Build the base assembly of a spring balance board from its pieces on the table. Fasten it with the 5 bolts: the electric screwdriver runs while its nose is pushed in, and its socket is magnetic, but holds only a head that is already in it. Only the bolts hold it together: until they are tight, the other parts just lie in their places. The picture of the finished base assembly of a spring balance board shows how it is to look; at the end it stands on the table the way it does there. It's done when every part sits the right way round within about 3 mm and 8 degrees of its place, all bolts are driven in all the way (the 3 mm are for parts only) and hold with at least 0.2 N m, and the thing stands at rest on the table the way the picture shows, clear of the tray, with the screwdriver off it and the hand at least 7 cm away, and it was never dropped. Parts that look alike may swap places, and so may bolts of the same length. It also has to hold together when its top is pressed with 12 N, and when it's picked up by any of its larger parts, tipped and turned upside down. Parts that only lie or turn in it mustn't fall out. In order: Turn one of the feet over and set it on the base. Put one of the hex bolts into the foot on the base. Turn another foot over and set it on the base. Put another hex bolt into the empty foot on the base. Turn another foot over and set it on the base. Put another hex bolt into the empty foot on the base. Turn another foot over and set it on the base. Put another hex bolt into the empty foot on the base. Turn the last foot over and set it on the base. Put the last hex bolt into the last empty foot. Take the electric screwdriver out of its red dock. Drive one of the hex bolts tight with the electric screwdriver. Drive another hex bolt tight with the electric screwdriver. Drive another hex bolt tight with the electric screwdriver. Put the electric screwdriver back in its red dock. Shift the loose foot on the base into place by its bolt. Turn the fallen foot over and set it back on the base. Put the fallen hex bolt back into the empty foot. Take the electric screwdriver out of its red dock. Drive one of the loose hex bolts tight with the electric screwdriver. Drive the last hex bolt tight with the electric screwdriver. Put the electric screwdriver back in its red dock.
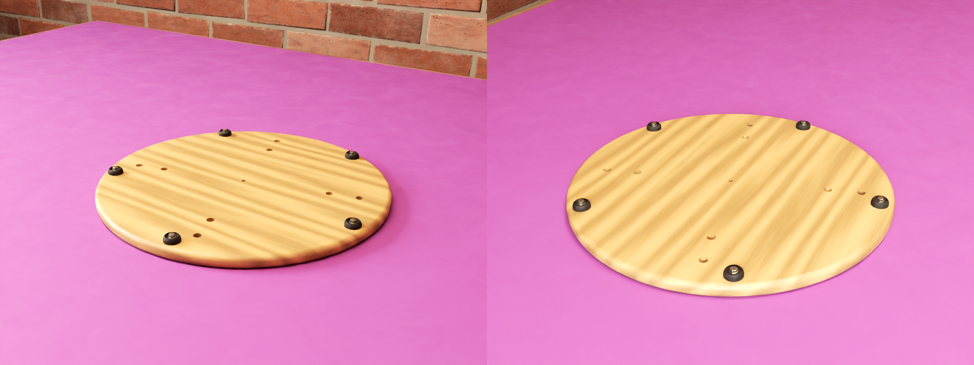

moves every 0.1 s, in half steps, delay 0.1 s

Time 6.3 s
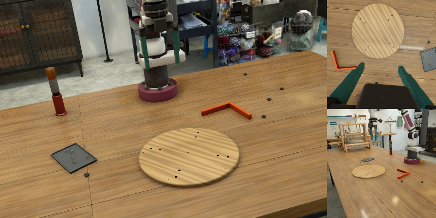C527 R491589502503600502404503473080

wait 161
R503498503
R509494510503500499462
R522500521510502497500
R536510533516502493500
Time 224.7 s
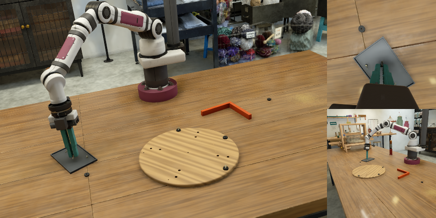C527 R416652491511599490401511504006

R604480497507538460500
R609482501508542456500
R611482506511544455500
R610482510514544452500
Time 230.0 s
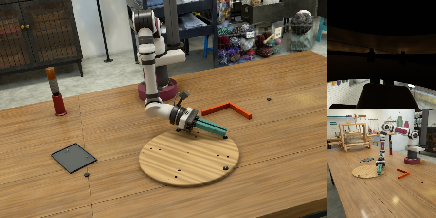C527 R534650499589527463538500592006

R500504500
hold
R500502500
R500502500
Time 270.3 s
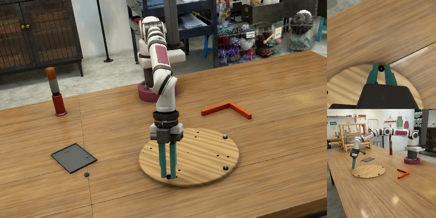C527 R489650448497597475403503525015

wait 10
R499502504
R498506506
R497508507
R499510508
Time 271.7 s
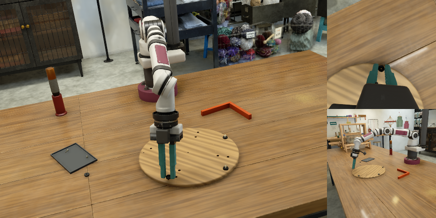C527 R488652449496597475403503525015

R499510508
R499508508
R497508507
R499508504
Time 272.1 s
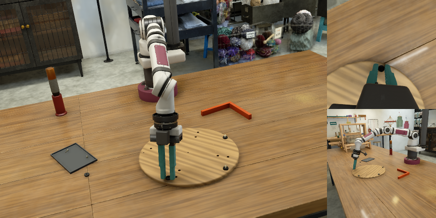C527 R488653451497597475403503525015

R500506500
R500504500
R500504500
R498504499
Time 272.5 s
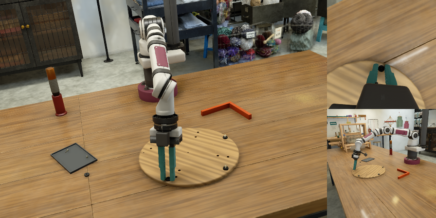C527 R488654451497597475403503525015

R498506499
R498508499
R500512500
R500500500
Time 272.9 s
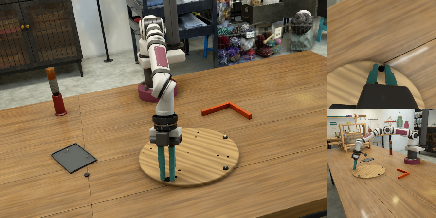C527 R488654451497597475403503525015

hold
hold
hold
hold
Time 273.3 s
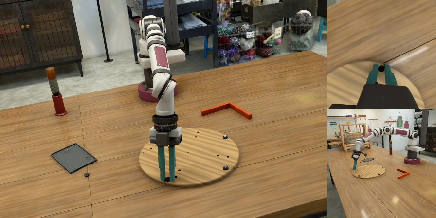C527 R488654451496597475403503525015

hold
hold
hold
hold
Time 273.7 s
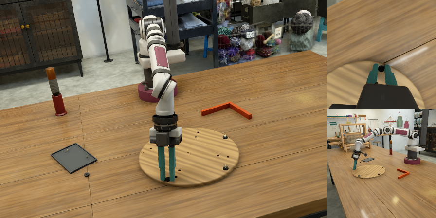C527 R488654451496597475403503525015

hold
hold
hold
hold
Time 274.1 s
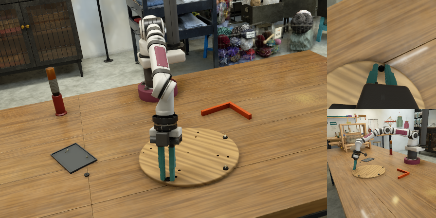C527 R488654451496597475403503525015

hold
hold
hold
hold
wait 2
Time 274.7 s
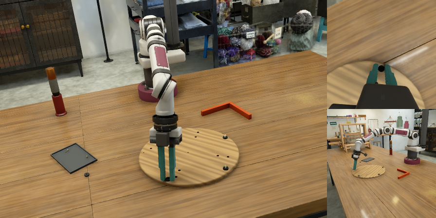C527 R488654451496597475403503525015

hold
hold
hold
hold
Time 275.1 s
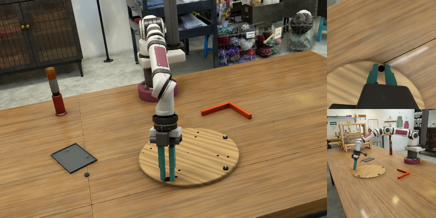C527 R488654451496597475403503525015

hold
hold
hold
hold
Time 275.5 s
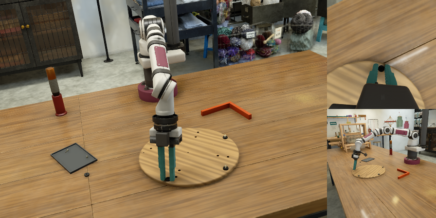C527 R488654451496597475403503525015

hold
hold
hold
hold
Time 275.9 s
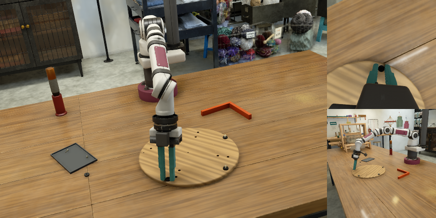C527 R488654451496597475403503525015

hold
hold
hold
hold
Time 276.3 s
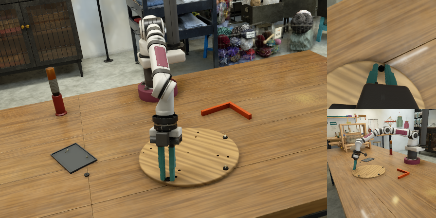C527 R488654451496597475403503525015

hold
hold
hold
hold
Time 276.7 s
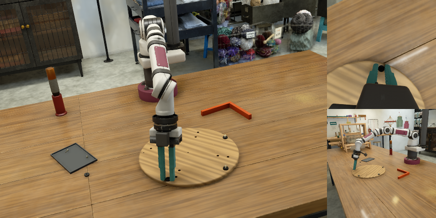C527 R488654451496597475403503525015

hold
hold
hold
hold
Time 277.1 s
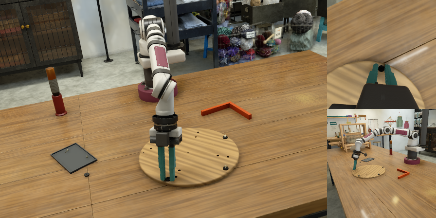C527 R488654451496597475403503525015

hold
hold
hold
hold
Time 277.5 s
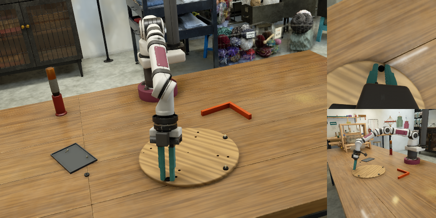C527 R488654451496597475403503525015

hold
hold
hold
hold
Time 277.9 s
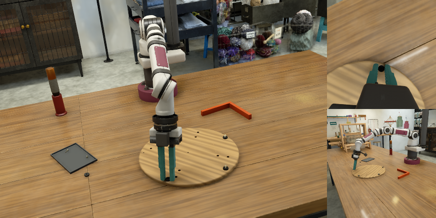C527 R488654451496597475403503525015

hold
hold
hold
hold
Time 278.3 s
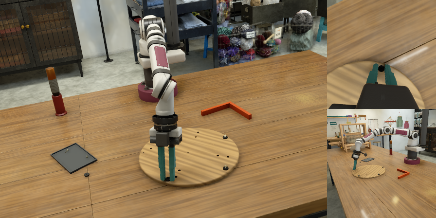C527 R488654451496597475403503525015

hold
hold
hold
hold
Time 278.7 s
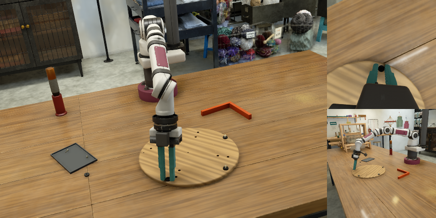C527 R488654451496597475403503525015

hold
hold
hold
hold
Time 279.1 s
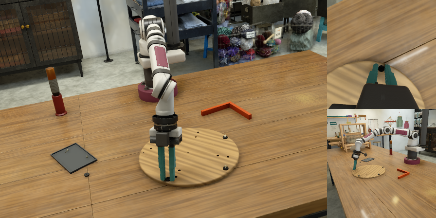C527 R488654451496597475403503525015

hold
hold
hold
hold
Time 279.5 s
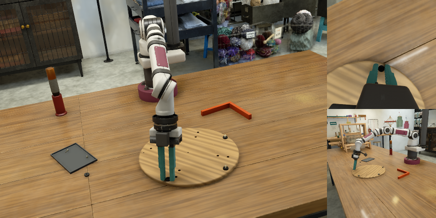C527 R488654451496597475403503525015

hold
hold
hold
hold
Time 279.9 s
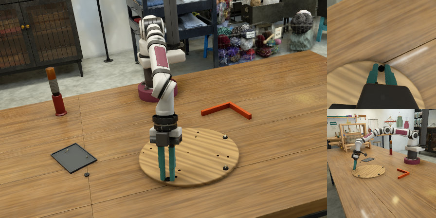C527 R488654451496597475403503525015

hold
hold
hold
hold
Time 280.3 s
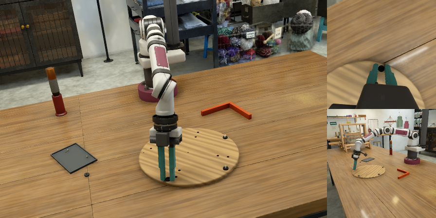C527 R488654451496597475403503525015

hold
hold
hold
hold
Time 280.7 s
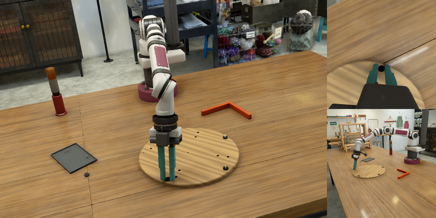C527 R488654451496597475403503525015

hold
hold
hold
hold
